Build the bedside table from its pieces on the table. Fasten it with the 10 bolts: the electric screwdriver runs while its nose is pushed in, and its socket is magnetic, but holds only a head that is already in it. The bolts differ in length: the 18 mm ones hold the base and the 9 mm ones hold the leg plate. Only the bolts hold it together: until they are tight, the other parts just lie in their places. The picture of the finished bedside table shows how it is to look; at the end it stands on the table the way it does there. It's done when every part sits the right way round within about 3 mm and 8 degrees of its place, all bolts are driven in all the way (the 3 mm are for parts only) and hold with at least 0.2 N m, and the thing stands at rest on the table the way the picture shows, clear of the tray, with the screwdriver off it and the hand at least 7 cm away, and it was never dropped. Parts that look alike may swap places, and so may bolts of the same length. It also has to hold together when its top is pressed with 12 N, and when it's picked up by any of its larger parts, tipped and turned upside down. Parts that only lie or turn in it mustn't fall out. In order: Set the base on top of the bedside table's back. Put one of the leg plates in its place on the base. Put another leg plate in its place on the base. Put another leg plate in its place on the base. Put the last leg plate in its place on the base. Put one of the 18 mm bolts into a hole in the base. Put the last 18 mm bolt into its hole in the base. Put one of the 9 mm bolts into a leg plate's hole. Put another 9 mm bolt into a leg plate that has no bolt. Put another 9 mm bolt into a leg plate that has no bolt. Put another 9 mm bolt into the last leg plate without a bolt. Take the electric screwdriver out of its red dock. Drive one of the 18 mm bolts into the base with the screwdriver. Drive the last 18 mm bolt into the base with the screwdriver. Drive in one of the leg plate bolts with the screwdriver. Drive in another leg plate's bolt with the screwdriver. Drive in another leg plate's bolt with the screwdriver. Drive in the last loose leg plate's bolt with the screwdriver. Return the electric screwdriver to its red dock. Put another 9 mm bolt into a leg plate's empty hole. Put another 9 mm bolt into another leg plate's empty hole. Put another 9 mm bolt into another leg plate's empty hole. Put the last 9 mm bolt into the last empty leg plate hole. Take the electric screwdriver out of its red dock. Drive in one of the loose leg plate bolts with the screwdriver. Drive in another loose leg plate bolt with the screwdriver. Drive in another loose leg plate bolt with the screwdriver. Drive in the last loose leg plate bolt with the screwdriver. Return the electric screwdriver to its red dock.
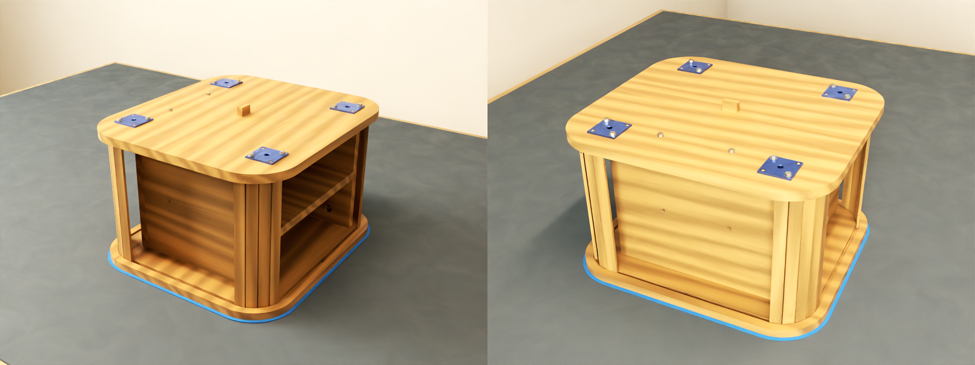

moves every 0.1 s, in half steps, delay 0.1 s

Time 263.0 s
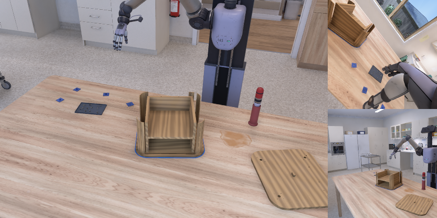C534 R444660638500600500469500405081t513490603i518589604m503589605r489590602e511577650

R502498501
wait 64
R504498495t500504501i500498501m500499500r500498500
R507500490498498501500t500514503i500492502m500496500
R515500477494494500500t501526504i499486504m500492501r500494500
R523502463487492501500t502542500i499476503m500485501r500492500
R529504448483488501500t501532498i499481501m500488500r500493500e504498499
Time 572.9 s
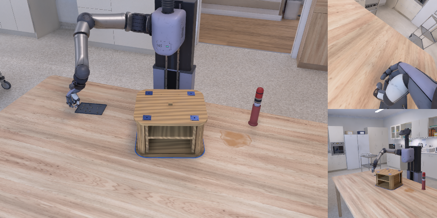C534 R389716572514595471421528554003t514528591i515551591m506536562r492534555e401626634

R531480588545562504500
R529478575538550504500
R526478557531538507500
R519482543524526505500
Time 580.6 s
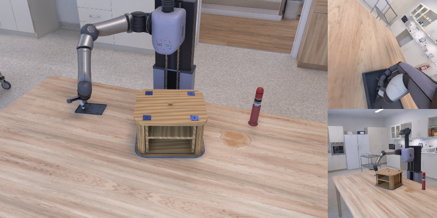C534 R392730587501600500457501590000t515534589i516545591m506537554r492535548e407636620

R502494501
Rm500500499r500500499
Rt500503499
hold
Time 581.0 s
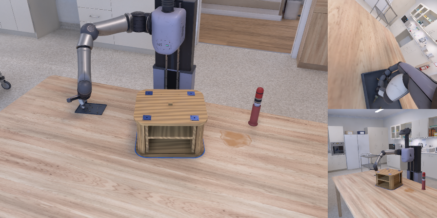C534 R392730587501600500457500590000t515534589i516545591m506537553r492536547e407635620

hold
hold
R502496501i500497498
R502492501t500502499m500500501r500500501
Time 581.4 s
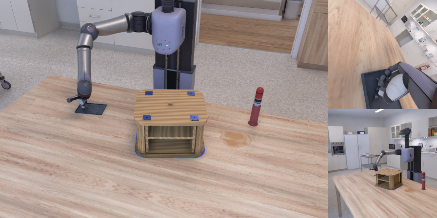C534 R392730587501600500457500590000t515534590i516545591m506537553r492536547e407635620

R502486501t500501500i500498499m500500502r500500502
R502476501r500499502
R502472501i500499499m500500503r500499502
R502472499r500499502
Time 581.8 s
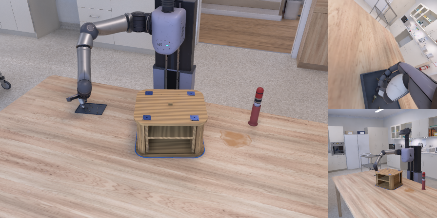C534 R392727587501600500457501590000t515534590i516545591m506537555r492535549e406634621

R502478501m500499502
R502486501m500499502r500500502
hold
Rt501500500
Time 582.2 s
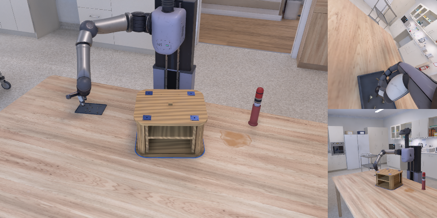C534 R392725587501600500457501590000t515534590i516545591m506536557r492535551e406632622

hold
Rm500500501r500500501
hold
Rt499500500
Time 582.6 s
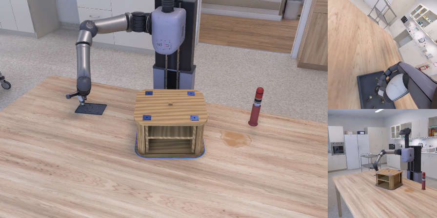C534 R392724587501600500457500590000t516534590i516545591m506536558r492535552e405632622

hold
Ri500499500
hold
hold
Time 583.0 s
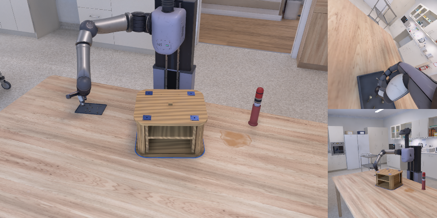C534 R392724587501600500457500590000t515533590i516545591m506536559r492535552e405632622

hold
hold
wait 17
R507492498500504500500
R516482496499506498500
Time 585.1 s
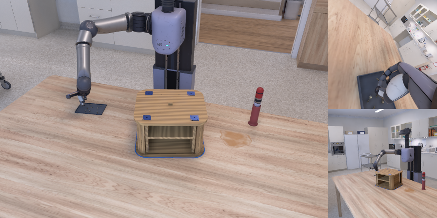C534 R392724587501600500457500590000t515533590i516545591m506536559r492535552e406632622

R530460490499514498500
R546438484497520495500
R563418476497528495500e498470508
R573406471498532493500
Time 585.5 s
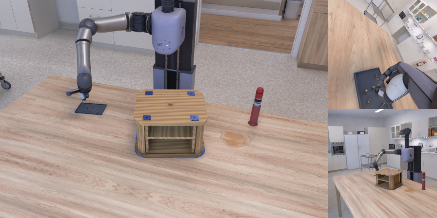C534 R398717584503600498466503594000t515533590i516545591m506536559r492535552e405628623

R578398468498536493500
R578394468498538491500
R580392466496538491500t501501500
R582392467496538491500
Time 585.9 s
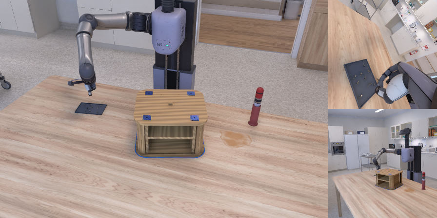C534 R410701579506600496486505599000t515533590i516545591m506536559r492535552e406623623

R586396466496540491500
R593406464496542491500
R604428461496548491500
R616452456495554488500
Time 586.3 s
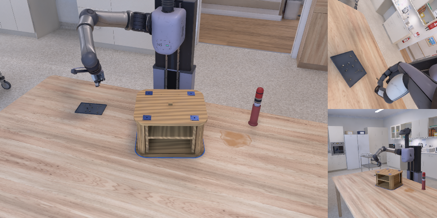C534 R426685572510599491512508599000t515534590i516545591m506536559r492535552e408617621

R625474454496558486500
R628488451496560486500
R631494449494560486500t500501499
R632498450494560486500
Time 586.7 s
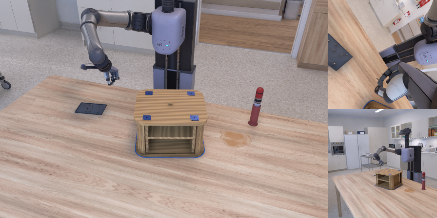C534 R443683566512598485540509591000t515534590i516545591m506536559r492535552e412616616

R632498450494560486500
R631500449494562486500
R632498450494562486500
R632498452494562486500
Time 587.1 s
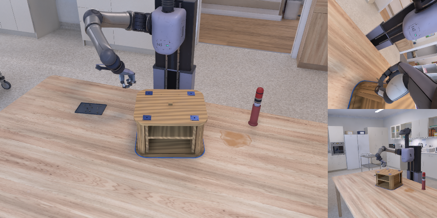C534 R464682557513597478568508573000t515534590i516545591m506536559r492535552e415616612

R634496452493560488500e527502472
R634496452493560488500e528510468
R629498453493558488500
R621498455493554488500
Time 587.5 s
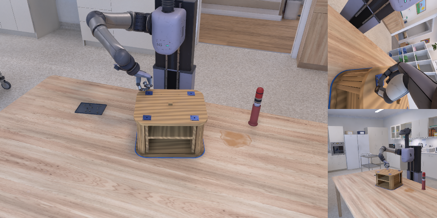C534 R484682550510595472588505548000t515534590i516545591m506536559r492535552e420617606

R598498461493544488500
R573498471494534492500t499501500
R547500482495522495500
hold
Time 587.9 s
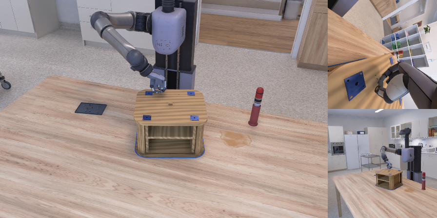C534 R497681544509594467596501528000t515534590i516545591m506536559r492535552e426615602

R511500497
hold
R502498501498500499500
hold
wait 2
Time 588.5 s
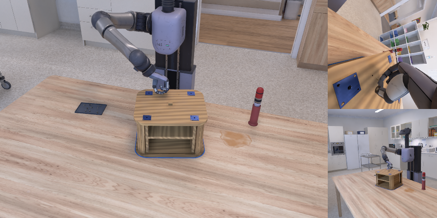C534 R498681544509594466597500526000t514534590i516545591m506536559r492535552e426615602

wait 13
Rt501501499
hold
R502500501
R502502501t500501500
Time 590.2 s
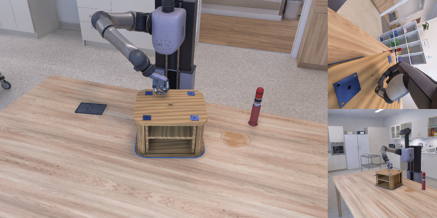C534 R498682544509594466597500526000t515534590i516545591m506536559r492535552e426615602

R504506501
R504508501
R504512501
R504512501
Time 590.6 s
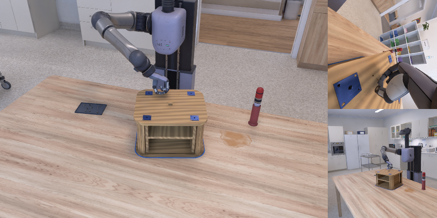C534 R499682544509594466597500526000t515534590i516545591m506536559r492535552e426616602

R502512501
hold
hold
hold
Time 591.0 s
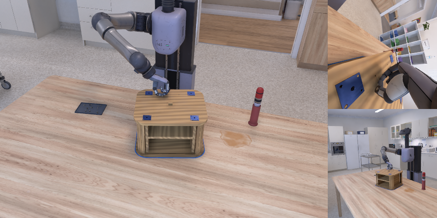C534 R499684544509594466597500526000t515534591i516545591m506536559r492535552e426617601

hold
hold
hold
hold
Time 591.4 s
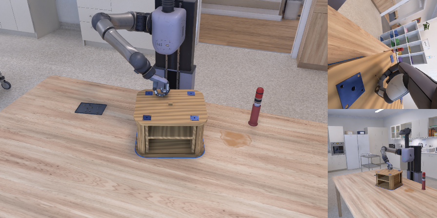C534 R499684544509594466597500526000t515534591i516545591m506536559r492535552e426617601

hold
hold
hold
Rt500501499
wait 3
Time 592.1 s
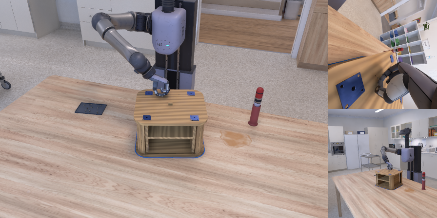C534 R499684544509594466597500526000t515534590i516545591m506536559r492535552e426617601

hold
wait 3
R501500502494500500500t500503499i500497499
R498498508471500494500t501505498i501496498m500501498r500500498
R497496512451500488500m500500497
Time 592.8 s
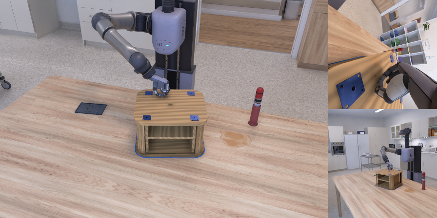C534 R499684544510591459597501526000t515534591i516545591m506537558r492535551e425616602

R498496514452500487500t500505497r500500498
R499496512463498490500i501495498m500500497r500500498
R501498511477498494500r500500498
R502500507487500496500
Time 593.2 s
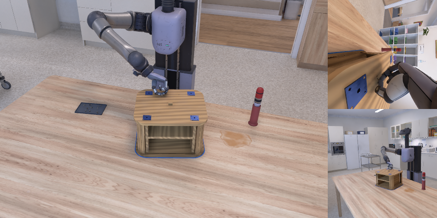C534 R498683545515581443596501526000t515534591i516545592m506537555r492535549e420616607

R502500507488500497500t501505497m500501498r500501498
R502500507488500497500
R502500507488500497500
R500500506488500497500
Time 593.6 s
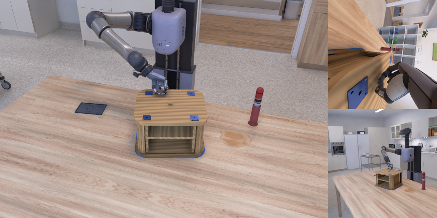C534 R498683546517576437597501526000t514535590i516545592m506538553r492536547e418616608

R501500504490500499500i500495497
R501502504492500500500
R501502504490500497500
R501502504490500497500
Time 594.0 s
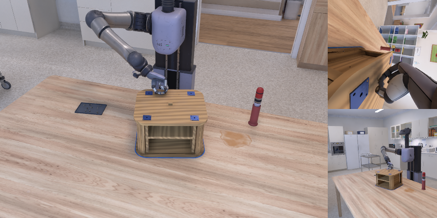C534 R498683546517572433597501526000t514535590i516545592m506538553r492536547e418616609

R501500504490500497500
R501500502492500498500
R501500502492500498500
R501500502490500497500
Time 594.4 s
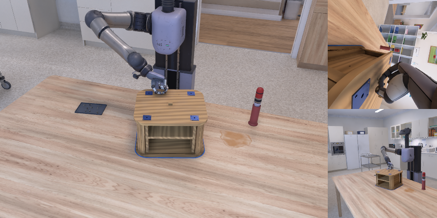C534 R498683546518570430597501526000t514534590i516545592m506538553r492536547e417616610

R501500502488500497500
R501500502486500498500
R503500505484500498500
R503498505482500497500i501495496
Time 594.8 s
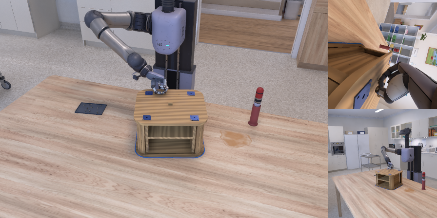C534 R498683547519564426597501526000t514534590i516545592m506538553r492536547e416616611

R501498504483500495500
R501498504483500495500t501504498
R499500504481500495500
R501500504479500494500
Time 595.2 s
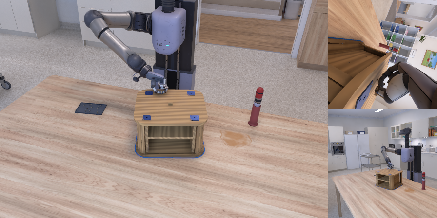C534 R498683547521556420597501526000t515534590i516545592m506538553r492536547e415617612

R501502504479500494500
R503502505479500494500
R501502504480500497500
R501500504480500497500
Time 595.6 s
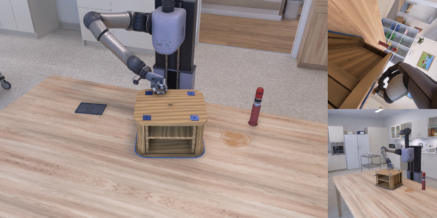C534 R498683547523545414597501526000t515534590i516545592m506538553r492536547e414619612

R501500504482500497500
R501500504483500495500
R501500502483500495500
R501500502485500496500
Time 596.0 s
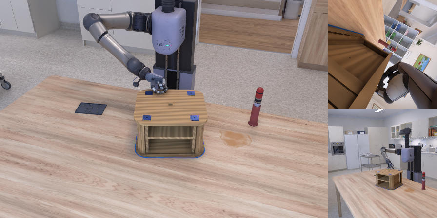C534 R498682548523537410597501526000t515534590i516545592m506538553r492536547e413621613

R501500502487500496500e493524504
R501502502488500497500
R502502501490500497500
R502500501492500498500
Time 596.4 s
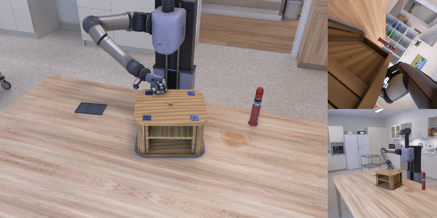C534 R498682548524530408597501526000t515534590i516545591m506538553r492536547e412624613

R502500501494500498500t501504499
hold
R502500499
R502500499
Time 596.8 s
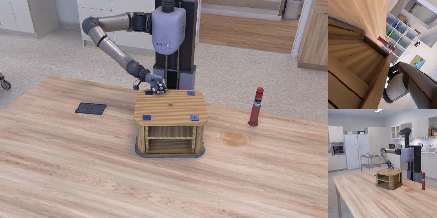C534 R498682548524528407597501526000t515534591i516545591m506538553r492536547e412626613

R502500501
hold
hold
Rt500504497i501497499
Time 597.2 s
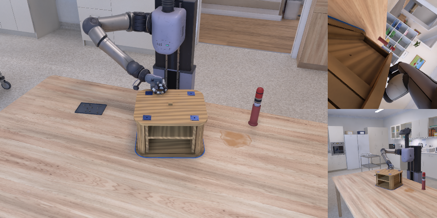C534 R498682548524528407597501526000t516535591i516543590m506538553r492536547e412626613

hold
hold
hold
hold
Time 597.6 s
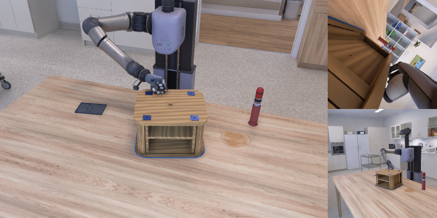C534 R498682548524528407597501526000t515535590i517543591m506538553r492536547e412626613

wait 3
Rt500502498i500498499m500500501
Rt499497500i499504500m500499504r500499503
Rt499490502i499510501m500498507r500498506
Rt499488501i498512501m499500505r500499505
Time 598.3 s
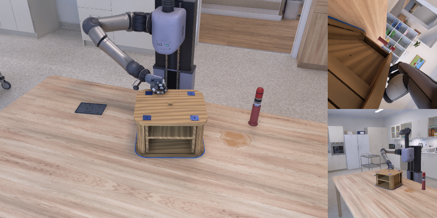C534 R498682548524528407597501526000t515534590i516545590m506537555r492535549e412626613

Rm499500505r500499505
Rm500501504r500500504
hold
Rm500500502r500500501
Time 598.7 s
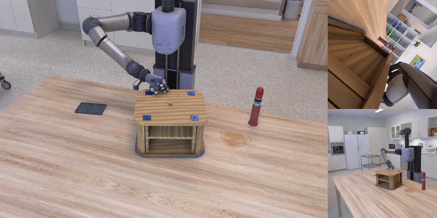C534 R498682548524528407597501526010t514523591i515555591m505537562r492534555e412626613

hold
hold
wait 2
R502494501
R502486501
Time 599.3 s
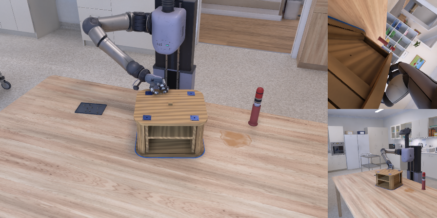C534 R498682548524528407597501526011t514523591i515556591m505537563r492534555e412626613

R502480501502500501500
R503478497508500502500
R505480495521500506500t500502499i500499499
R507480491537500510500t501506498i501495498m500500498r500500499
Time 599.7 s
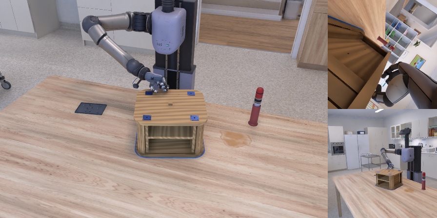C534 R498679547524534409597501526010t514524590i515555591m505537562r492534555e412622614

R508484488550500514500t501510496i501491496m500500497r500500497
R507484483562500517500t502515493i503486493
R506486479567500519500t501514494i502488494m500500497
R506484479572500518500t501512495i501490496m500500497r500500498
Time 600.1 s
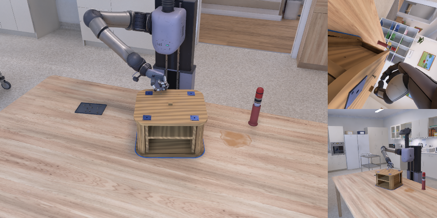C534 R498679546520559422597501526000t516535586i517545586m505537559r492534553e415615612

R508484479570500517500t501506499i500495500r500500498
R509486482566500516500t499492504i498506505m500500504r500500503
R509488484556500516500t499492503
R507490490542500512500
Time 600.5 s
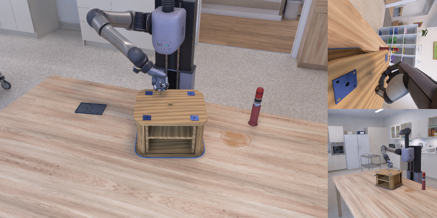C534 R499677543513586451596501526000t515530590i515549592m505536561r492534555e422614606

R506492493527500508500
R502496499515500504500i500501500
hold
hold
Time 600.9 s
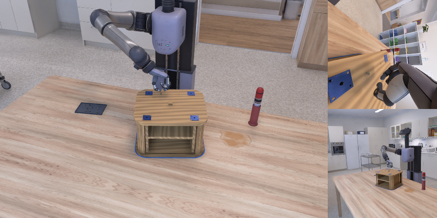C534 R499677543510590459596501526003t514528590i515551592m505537562r492534555e425613604

hold
hold
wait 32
B498498500
B489491500
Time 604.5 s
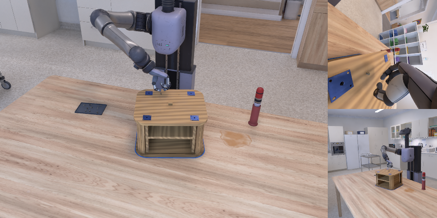C534 R499677543510591459596501526003t514528590i515551592m505537562r492534555e425613604

R501498502 B477481500
B467474499
B464471499
B468475500
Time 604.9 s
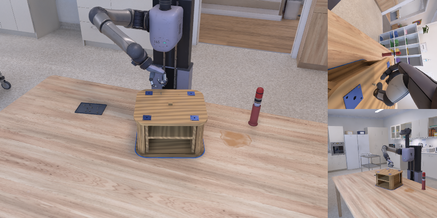C534 R493677558510590459596501526003t514528590i515551592m505537562r492534555e419613619

B480484500
hold
hold
hold
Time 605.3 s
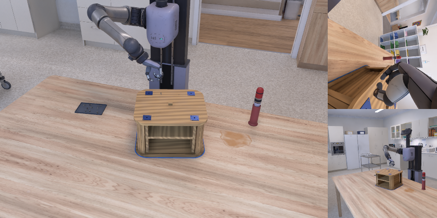C534 R491677564510591459596501526003t514528590i515551592m505537562r492534555e417613625

hold
hold
hold
hold
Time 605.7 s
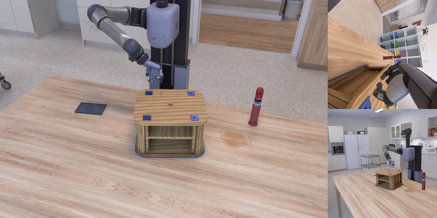C534 R491677564510591459596501526003t514528590i515551592m505537562r492534555e417613625

hold
hold
hold
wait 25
R497502503499494502500
